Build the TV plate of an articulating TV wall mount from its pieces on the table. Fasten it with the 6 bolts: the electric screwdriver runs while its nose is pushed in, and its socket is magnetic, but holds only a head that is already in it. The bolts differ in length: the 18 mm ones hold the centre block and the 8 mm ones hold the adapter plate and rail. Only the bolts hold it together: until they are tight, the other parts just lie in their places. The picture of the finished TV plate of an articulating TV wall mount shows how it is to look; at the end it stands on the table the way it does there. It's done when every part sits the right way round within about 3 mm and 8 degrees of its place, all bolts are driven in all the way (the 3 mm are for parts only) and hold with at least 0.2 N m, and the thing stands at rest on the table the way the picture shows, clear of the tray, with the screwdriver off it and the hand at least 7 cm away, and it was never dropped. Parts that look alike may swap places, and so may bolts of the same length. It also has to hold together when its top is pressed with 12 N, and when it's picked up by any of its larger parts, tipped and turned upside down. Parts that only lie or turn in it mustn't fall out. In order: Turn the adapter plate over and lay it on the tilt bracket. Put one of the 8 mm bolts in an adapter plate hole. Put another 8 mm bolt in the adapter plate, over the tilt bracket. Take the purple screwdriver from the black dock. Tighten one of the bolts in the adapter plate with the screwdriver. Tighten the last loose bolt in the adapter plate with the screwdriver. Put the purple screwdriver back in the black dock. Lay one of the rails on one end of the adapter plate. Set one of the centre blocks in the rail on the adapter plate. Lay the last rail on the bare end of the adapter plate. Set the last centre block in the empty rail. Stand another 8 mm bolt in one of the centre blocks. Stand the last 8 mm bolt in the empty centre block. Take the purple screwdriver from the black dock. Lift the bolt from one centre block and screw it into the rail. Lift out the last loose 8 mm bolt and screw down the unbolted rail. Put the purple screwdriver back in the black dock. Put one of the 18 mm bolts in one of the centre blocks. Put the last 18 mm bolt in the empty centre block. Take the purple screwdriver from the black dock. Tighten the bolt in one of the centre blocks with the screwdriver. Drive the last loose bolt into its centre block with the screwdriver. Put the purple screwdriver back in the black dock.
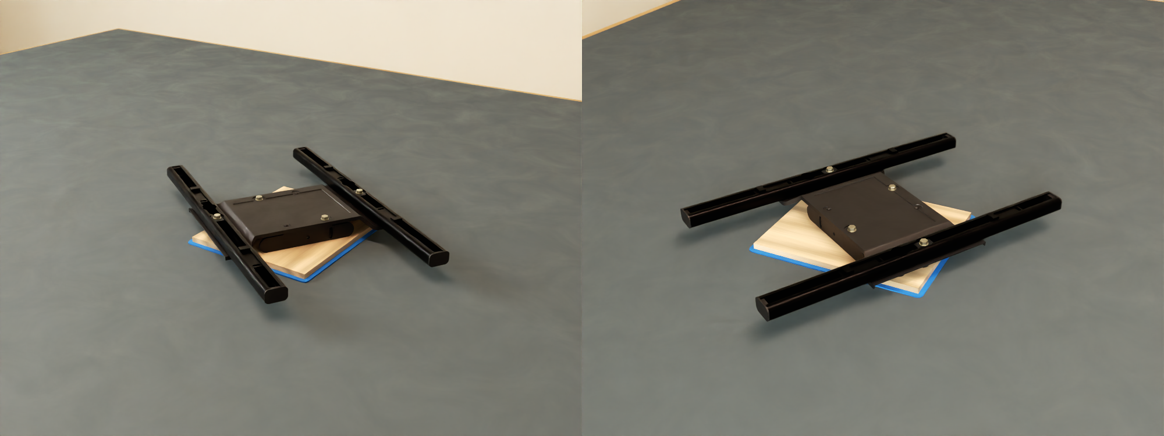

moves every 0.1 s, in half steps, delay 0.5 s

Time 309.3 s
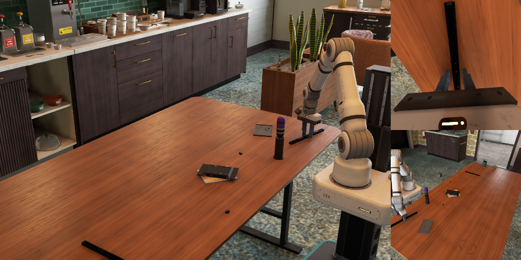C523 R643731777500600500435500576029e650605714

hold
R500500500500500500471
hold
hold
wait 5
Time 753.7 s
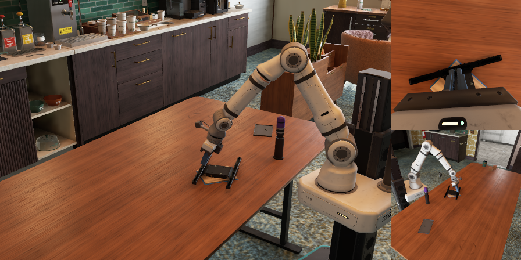C523 R509720681468593520544495590006e590598655

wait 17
R500502500500502500500
R501506502
R499508503
R501508502
R500506500
R502506499
R500506500
R500508500
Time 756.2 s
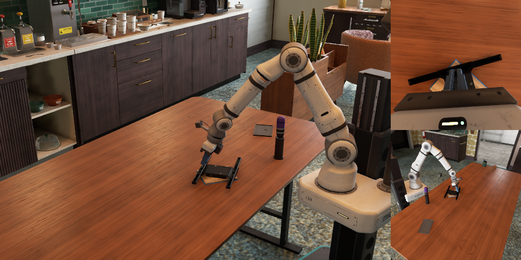C523 R509721681469593521544495589006e590599656

hold
R500500500500500500500
hold
hold
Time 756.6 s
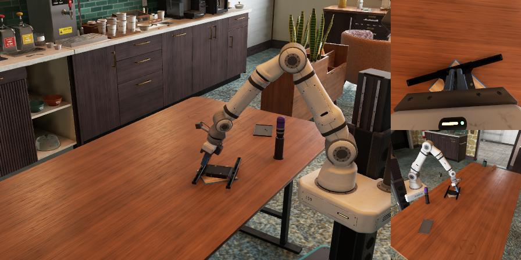C523 R509721681468593521544495589006e589599656

hold
hold
hold
hold
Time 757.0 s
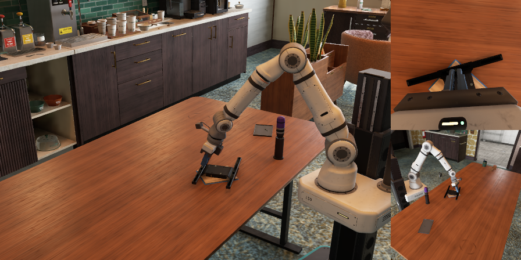C523 R509721681468592521544495589006e589599656

hold
hold
R500502500
hold
R500502500
hold
R502500499
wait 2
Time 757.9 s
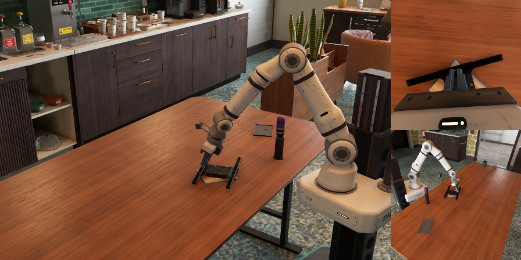C523 R509722681468592521544495589006e589599656

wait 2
R499500503
hold
R498500501
hold
R498500497
R501500497
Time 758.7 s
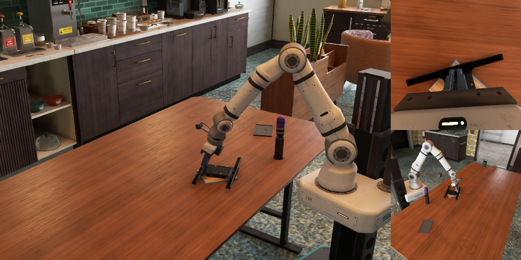C523 R509722681468592521544495589006e589599656

hold
hold
R503498501
hold
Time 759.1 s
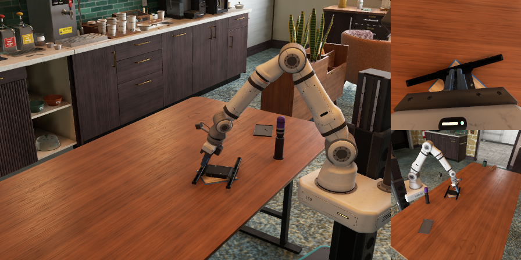C523 R509722681468592521544495589006e589599656

R501500502
hold
R498500501
hold
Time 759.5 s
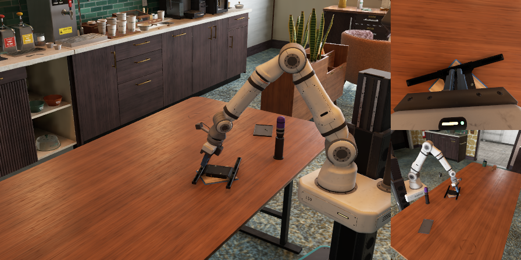C523 R509722681468592521544495589006e589599656

hold
hold
hold
hold
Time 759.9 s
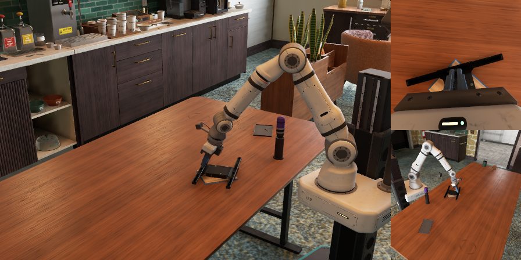C523 R509722681468592521544495589006e589599656

hold
hold
R500502500
hold
R500504500
hold
R500502500
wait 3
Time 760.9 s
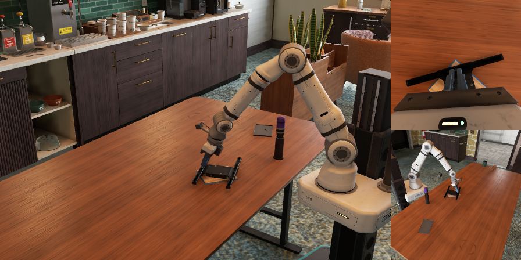C523 R509722681468592521544495589006e589599656

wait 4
R501500502
R500500500
R498500497
R497500495
R498500494
R502498496
R503498501
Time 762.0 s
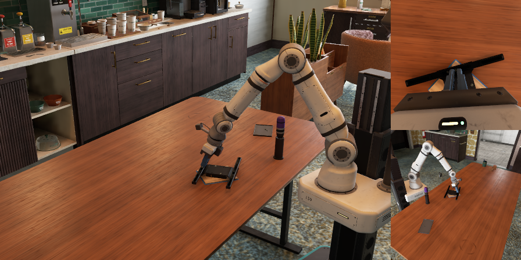C523 R509723681468592521544495589006e589599656

R503498505
R503500508
R501500504
R497500499
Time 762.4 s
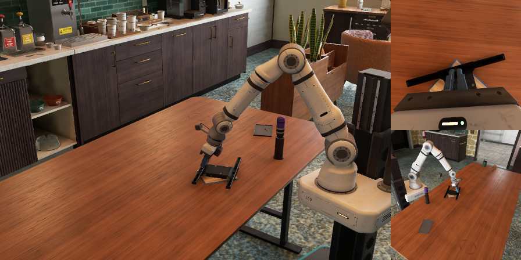C523 R508723681468592521544495589006e588599655

R497500495
R498500494
R501500497
R503500501
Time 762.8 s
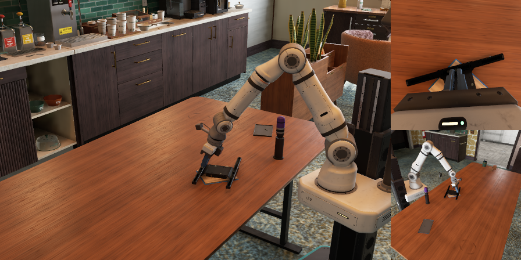C523 R509722681468592521544495589006e589599656

R502500506
R500500507
R498500504
R498500497
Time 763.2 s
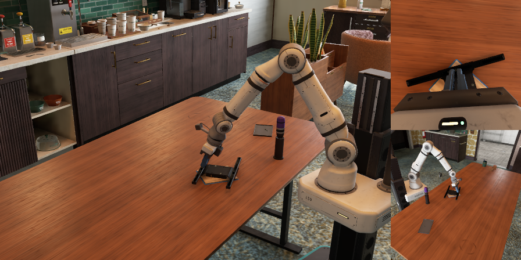C523 R509722681468592521544495589006e589599655

R498500494
R501500494
hold
R503498501
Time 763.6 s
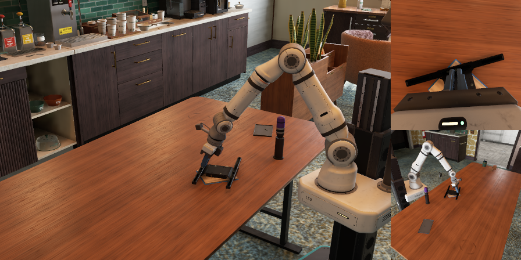C523 R509723681468592521544495589006e589599656

R502498503
R502498506
R499500503
R499500498
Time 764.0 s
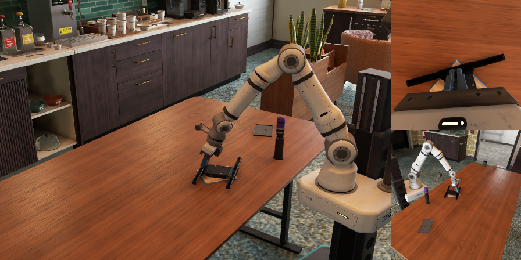C523 R509723681468592521544495589006e588599655

R498500497
hold
hold
hold
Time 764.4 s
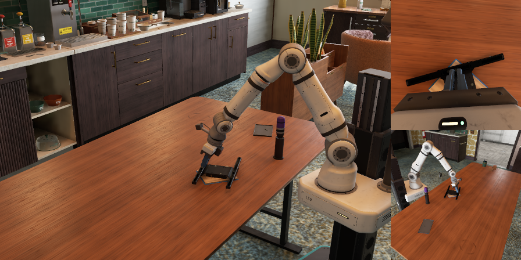C523 R509722681468592521544495589006e589599656

hold
hold
hold
hold
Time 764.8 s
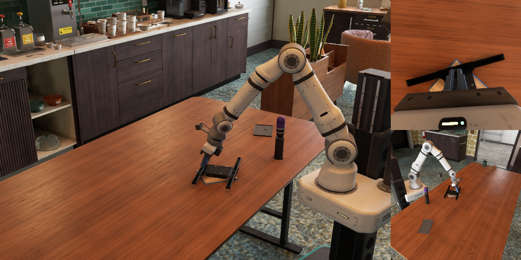C523 R509722681468592521544495589006e589599656

hold
R502502499
R502506499
R500506500
R500506500
R500504500
R500504500
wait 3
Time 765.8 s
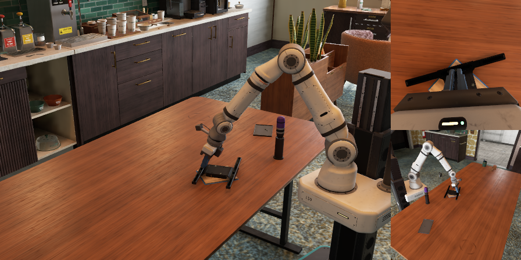C523 R509723681468592521544495589006e588600656

hold
hold
hold
hold
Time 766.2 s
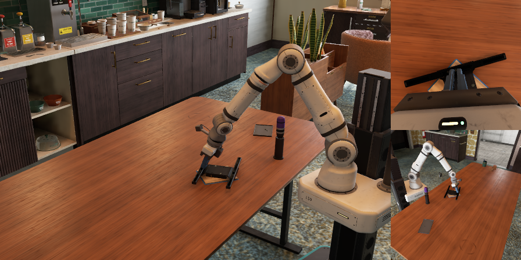C523 R509724681468592521544495589006e588600656

hold
R498502501
hold
R497500499
R499502498
R501502497
R502502499500500500500
hold
R501502502
hold
R499502503
